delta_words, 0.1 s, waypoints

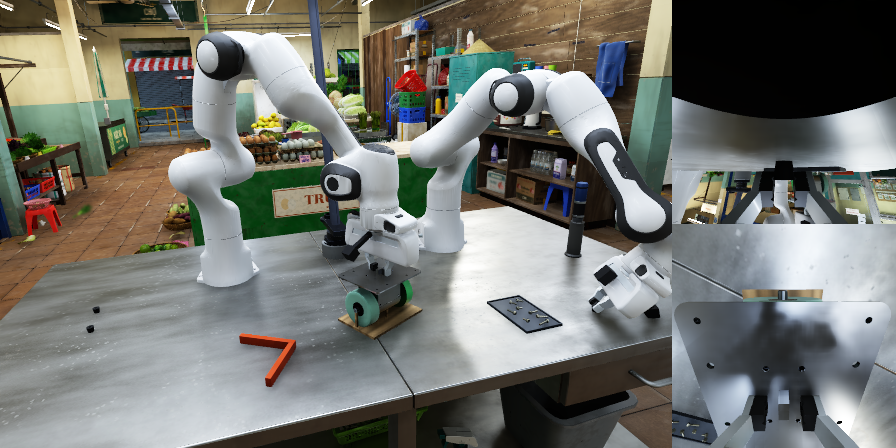R 84 411 921, -1 100 1, -67 -1 74, 27. L 596 520 901, -62 77 17, -26 0 -96, 15. Camera 541, -1 31 95, 100 5 0

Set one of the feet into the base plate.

R up 8 tipaway 0 L left 2 up 6 tipaway 0 close 15
